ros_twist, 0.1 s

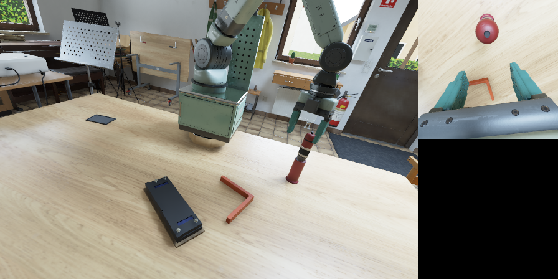R 188 367 217, 6 -3 -100, 42 91 0, 72. Camera 804 250 458, -84 -25 -49, -35 93 12

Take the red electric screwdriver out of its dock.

twist: {linear: {x: -0.129, y: 0.087, z: 0.047}, angular: {x: 0.04, y: 0.15, z: 0.34}}
gripper: {position: 0.072}
